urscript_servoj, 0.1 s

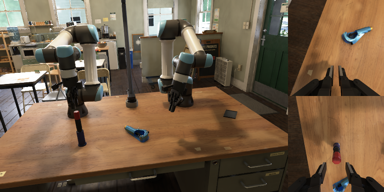R joints -6 -11 113 102 90 88, 475 -330 258, 1 0 -100, -100 6 -1, 48. L joints 3 -1 117 122 73 -68, 515 191 199, 9 -29 -95, -96 -30 0, 12. Camera 1472 -83 659, -92 12 -37, 14 99 -4
servoj([-0.1037, -0.1907, 1.9729, 1.7858, 1.5748, 1.5296]) # right
rq_move(112) # right
servoj([0.0592, -0.0211, 2.0419, 2.1236, 1.2805, -1.1950]) # left
rq_move(219) # left

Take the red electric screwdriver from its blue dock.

servoj([-0.1067, -0.1968, 1.9910, 1.8030, 1.5689, 1.5290]) # right
servoj([0.0173, -0.0269, 1.9801, 2.0274, 1.3704, -1.1092]) # left
